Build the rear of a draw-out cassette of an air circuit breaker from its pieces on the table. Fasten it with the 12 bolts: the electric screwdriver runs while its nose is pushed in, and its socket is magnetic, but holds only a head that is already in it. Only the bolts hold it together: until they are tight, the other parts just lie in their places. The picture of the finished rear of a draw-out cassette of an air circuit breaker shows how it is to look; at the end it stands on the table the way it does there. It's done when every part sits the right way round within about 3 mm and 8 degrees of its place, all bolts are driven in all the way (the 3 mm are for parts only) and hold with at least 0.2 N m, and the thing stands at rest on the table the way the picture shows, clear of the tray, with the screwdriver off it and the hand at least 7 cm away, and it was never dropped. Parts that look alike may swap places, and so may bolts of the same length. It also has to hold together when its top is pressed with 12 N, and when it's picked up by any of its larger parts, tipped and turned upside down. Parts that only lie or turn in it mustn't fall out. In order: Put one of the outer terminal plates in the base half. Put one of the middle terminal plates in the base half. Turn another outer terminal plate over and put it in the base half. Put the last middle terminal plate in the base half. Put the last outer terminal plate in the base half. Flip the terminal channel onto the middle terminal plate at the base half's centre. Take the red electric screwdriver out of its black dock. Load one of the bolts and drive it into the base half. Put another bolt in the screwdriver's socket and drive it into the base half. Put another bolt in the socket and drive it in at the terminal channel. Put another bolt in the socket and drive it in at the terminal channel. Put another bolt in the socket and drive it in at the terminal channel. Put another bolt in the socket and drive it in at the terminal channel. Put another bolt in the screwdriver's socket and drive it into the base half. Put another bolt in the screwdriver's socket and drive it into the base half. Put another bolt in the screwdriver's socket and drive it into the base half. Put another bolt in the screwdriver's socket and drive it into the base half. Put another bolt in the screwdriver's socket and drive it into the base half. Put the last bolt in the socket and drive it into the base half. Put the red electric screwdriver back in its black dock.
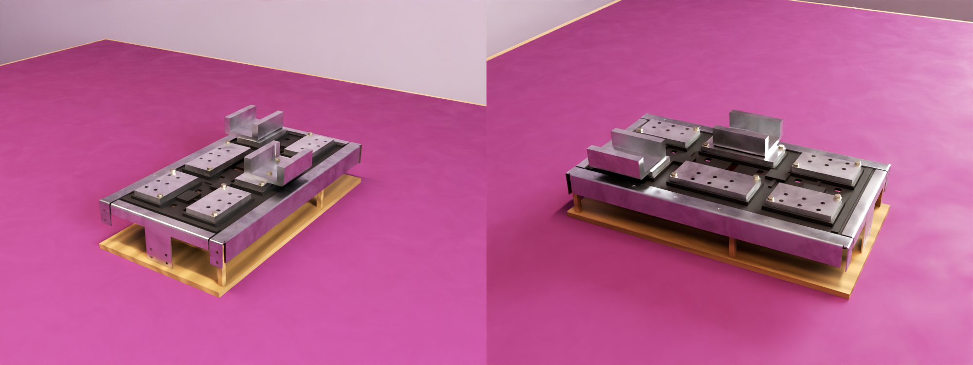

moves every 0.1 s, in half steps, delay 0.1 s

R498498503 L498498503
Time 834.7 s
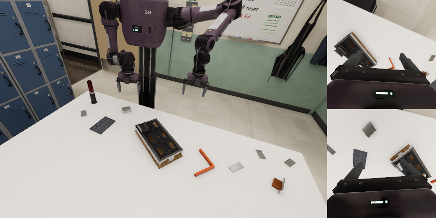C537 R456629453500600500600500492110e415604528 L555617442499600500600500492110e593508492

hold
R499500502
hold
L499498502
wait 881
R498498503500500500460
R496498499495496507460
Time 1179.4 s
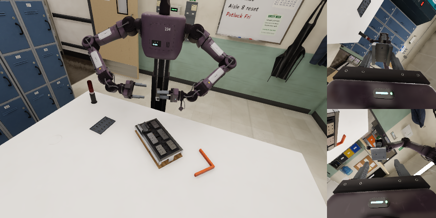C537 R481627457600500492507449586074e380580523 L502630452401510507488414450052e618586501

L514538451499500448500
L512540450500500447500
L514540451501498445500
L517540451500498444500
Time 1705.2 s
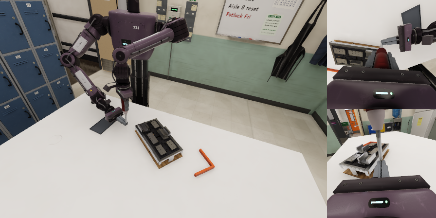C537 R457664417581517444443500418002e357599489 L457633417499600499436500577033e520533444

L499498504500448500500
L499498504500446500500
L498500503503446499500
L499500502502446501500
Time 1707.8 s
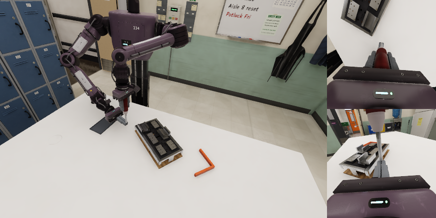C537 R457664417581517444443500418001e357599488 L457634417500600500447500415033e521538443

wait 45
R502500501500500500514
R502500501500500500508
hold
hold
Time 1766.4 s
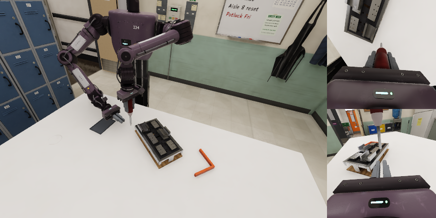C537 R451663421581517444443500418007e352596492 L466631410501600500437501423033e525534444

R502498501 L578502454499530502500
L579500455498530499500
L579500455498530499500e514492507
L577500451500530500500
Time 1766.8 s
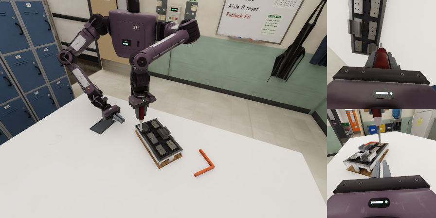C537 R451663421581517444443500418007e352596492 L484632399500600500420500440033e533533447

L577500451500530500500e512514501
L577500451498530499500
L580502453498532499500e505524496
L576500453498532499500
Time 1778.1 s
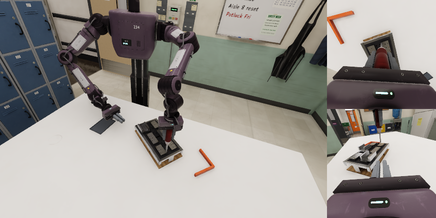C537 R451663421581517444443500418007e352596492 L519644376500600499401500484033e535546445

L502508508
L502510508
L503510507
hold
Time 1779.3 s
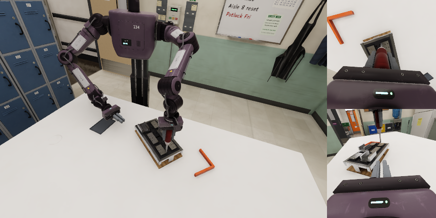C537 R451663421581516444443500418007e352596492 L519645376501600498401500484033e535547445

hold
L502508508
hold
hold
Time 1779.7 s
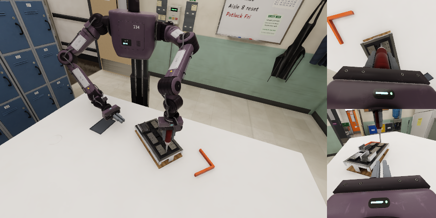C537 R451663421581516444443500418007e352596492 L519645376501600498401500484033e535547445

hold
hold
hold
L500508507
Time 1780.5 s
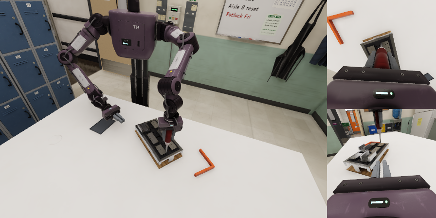C537 R451663421581516444443500418007e352596492 L519646376501600498401500484033e535547445

hold
hold
L501508506
hold
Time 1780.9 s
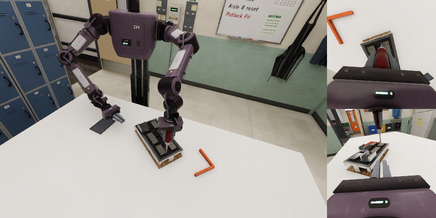C537 R451663421581516444443500418007e352596492 L519646376500600498401500484033e535547446

L502508508
hold
hold
L503508507
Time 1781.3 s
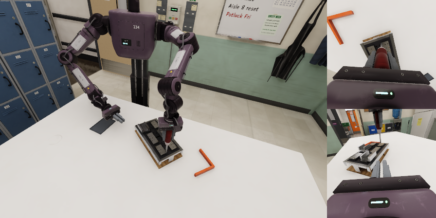C537 R451663421581516444443500418007e352596492 L519646376501600498401500484033e535547445

hold
hold
L500508507
hold
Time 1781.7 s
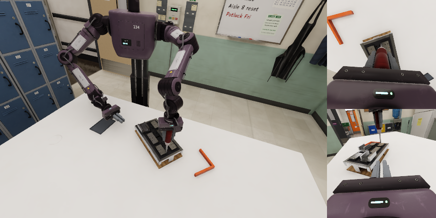C537 R451663421581516444443500418007e352596492 L519646376500600498401500484033e535547445

hold
hold
hold
hold
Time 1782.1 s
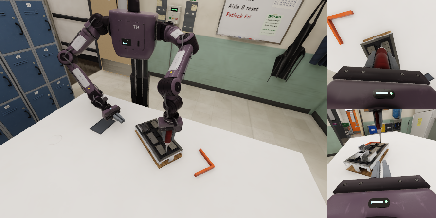C537 R451663421581516444443500418007e352596492 L519646376501600498401500484033e534547445

hold
hold
hold
hold
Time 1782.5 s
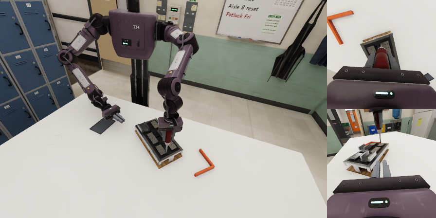C537 R451663421581516444443500418007e352596492 L519646376501600498401500484033e534547445

hold
L502508508
hold
hold
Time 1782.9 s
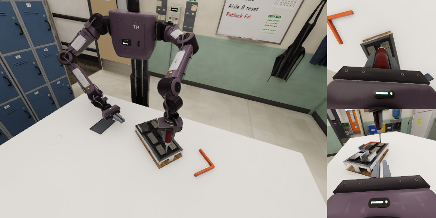C537 R451663421581516444443500418007e352596492 L519646376501600498401500484033e534547445

hold
hold
hold
hold
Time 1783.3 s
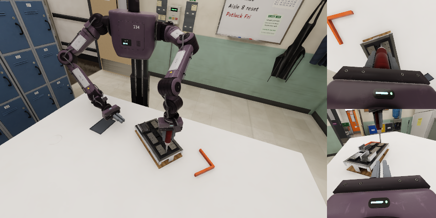C537 R451663421581516444443500418007e352596492 L519646376501600498401500484033e535547445

hold
hold
hold
hold
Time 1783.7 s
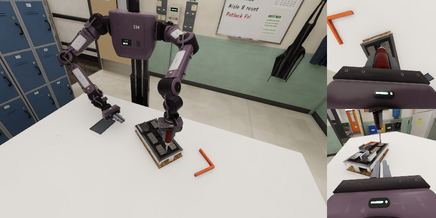C537 R451663421581516444443500418007e352596492 L519646376501600498401500484033e535547445

hold
hold
hold
hold
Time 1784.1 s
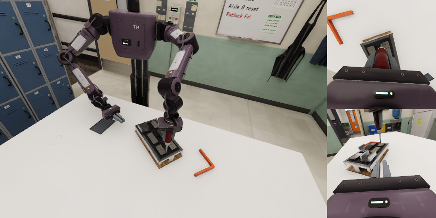C537 R451663421581516444443500418007e352596492 L519646376501600498401500484033e535547445

hold
hold
hold
hold
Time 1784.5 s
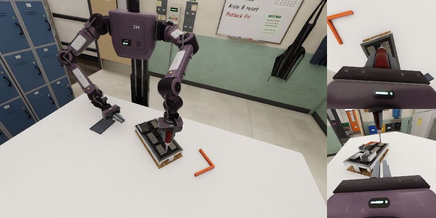C537 R451663421581516444443500418007e352596492 L519646376501600498401500484033e535547445

hold
hold
hold
hold
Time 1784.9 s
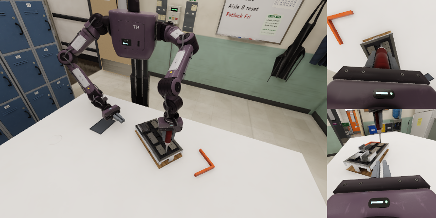C537 R451663421581516444443500418007e352596492 L519646376501600498401500484033e535547445

hold
hold
hold
hold
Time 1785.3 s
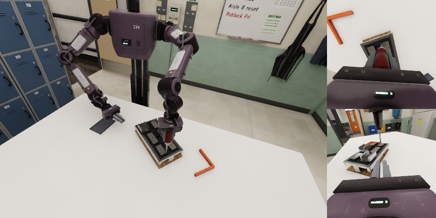C537 R451663421581516444443500418007e352596492 L519646376501600498401500484033e535547445

hold
hold
hold
hold
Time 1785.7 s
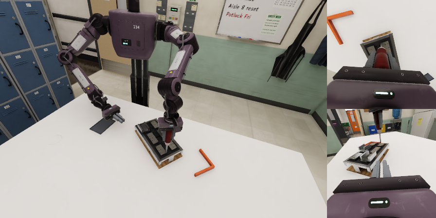C537 R451663421581516444443500418007e352596492 L519646376501600498401500484033e535547445

hold
hold
hold
hold
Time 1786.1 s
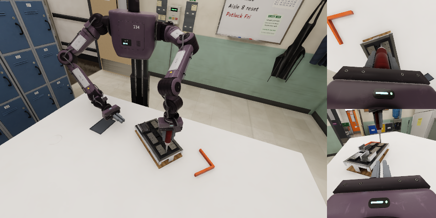C537 R451663421581516444443500418007e352596492 L519646376501600498401500484033e535547445

hold
hold
hold
hold
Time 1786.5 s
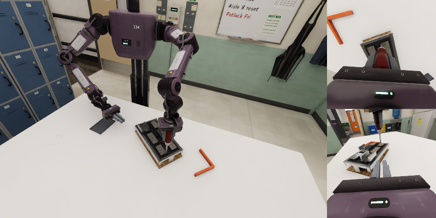C537 R451663421581516444443500418007e352596492 L519646376501600498401500484033e535547445

hold
hold
hold
hold
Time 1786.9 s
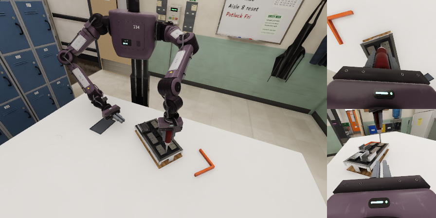C537 R451663421581516444443500418007e352596492 L519646376501600498401500484033e535547445

hold
hold
hold
hold
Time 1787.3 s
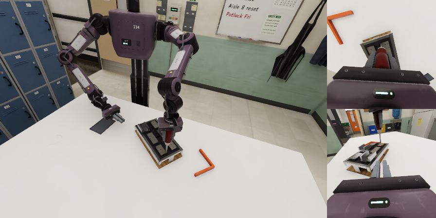C537 R451663421581516444443500418007e352596492 L519646376501600498401500484033e535547445

hold
hold
hold
hold
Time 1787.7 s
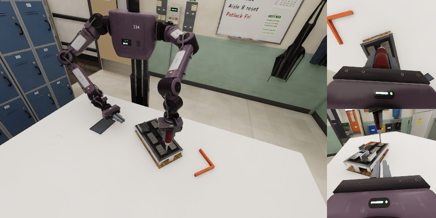C537 R451663421581516444443500418007e352596492 L519646376501600498401500484033e535547445

hold
hold
hold
hold
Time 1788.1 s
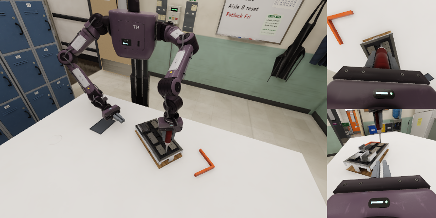C537 R451663421581516444443500418007e352596492 L519646376501600498401500484033e535547445

hold
hold
hold
hold
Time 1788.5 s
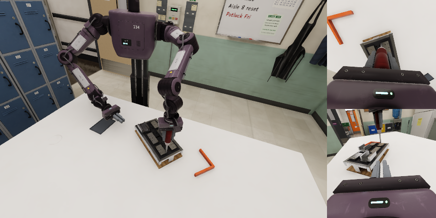C537 R451663421581516444443500418007e352596492 L519646376501600498401500484033e535547445

hold
hold
hold
hold
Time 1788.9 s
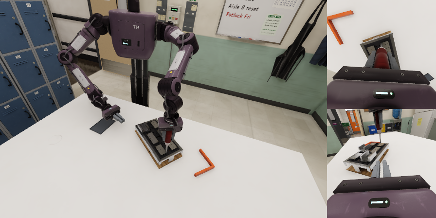C537 R451663421581516444443500418007e352596492 L519646376501600498401500484033e535547445

hold
hold
hold
hold
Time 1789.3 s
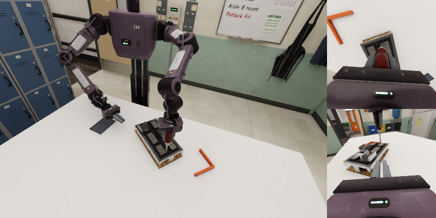C537 R451663421581516444443500418007e352596492 L519646376501600498401500484033e535547445

hold
hold
hold
hold
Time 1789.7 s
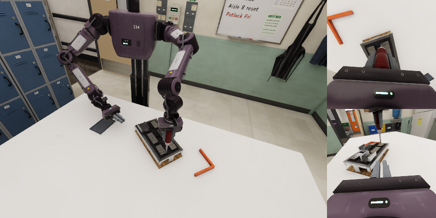C537 R451663421581516444443500418007e352596492 L519646376501600498401500484033e535547445

hold
hold
hold
hold
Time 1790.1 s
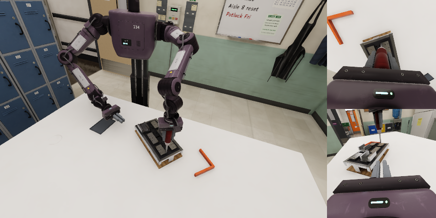C537 R451663421581516444443500418007e352596492 L519646376501600498401500484033e535547445

hold
hold
hold
hold
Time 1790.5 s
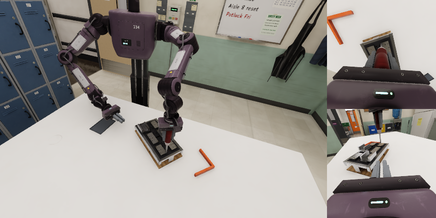C537 R451663421581516444443500418007e352596492 L519646376501600498401500484033e535547445

hold
hold
hold
hold
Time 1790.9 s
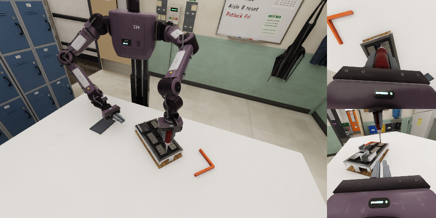C537 R451663421581516444443500418007e352596492 L519646376501600498401500484033e535547445

hold
hold
hold
hold
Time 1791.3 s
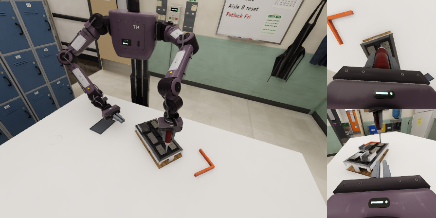C537 R451663421581516444443500418007e352596492 L519646376501600498401500484033e535547445

hold
hold
hold
hold
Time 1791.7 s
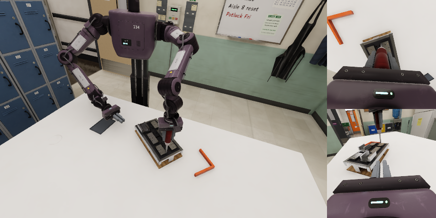C537 R451663421581516444443500418007e352596492 L519646376501600498401500484033e535547445

hold
hold
hold
hold
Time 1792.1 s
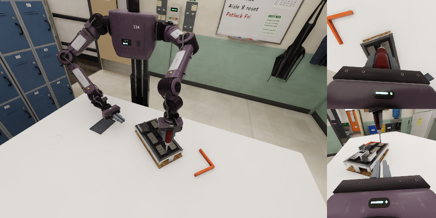C537 R451663421581516444443500418007e352596492 L519646376501600498401500484033e535547445

hold
hold
hold
hold
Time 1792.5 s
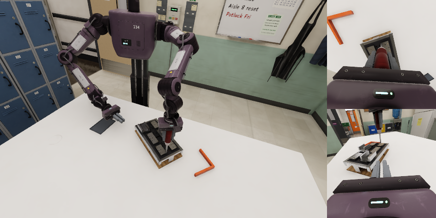C537 R451663421581516444443500418007e352596492 L519646376501600498401500484033e535547445

hold
hold
hold
hold
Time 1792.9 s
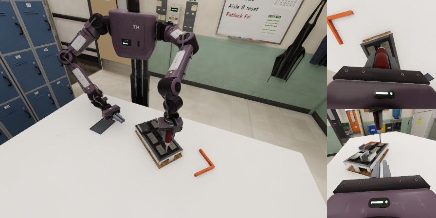C537 R451663421581516444443500418007e352596492 L519646376501600498401500484033e535547445

hold
hold
hold
hold
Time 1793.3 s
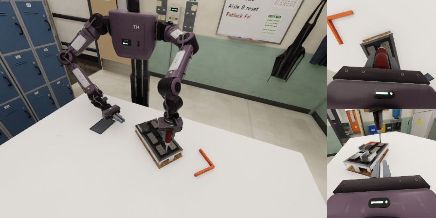C537 R451663421581516444443500418007e352596492 L519646376501600498401500484033e535547445

hold
hold
hold
hold
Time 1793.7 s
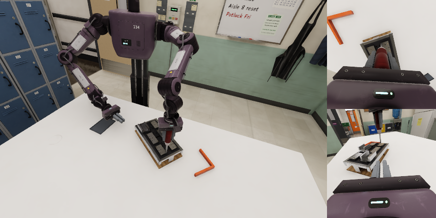C537 R451663421581516444443500418007e352596492 L519646376501600498401500484033e535547445

hold
hold
hold
hold
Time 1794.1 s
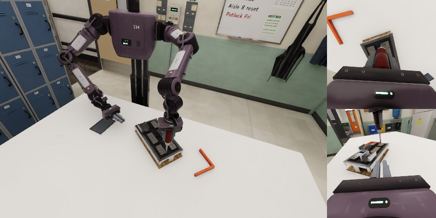C537 R451663421581516444443500418007e352596492 L519646376501600498401500484033e535547445

hold
hold
hold
hold
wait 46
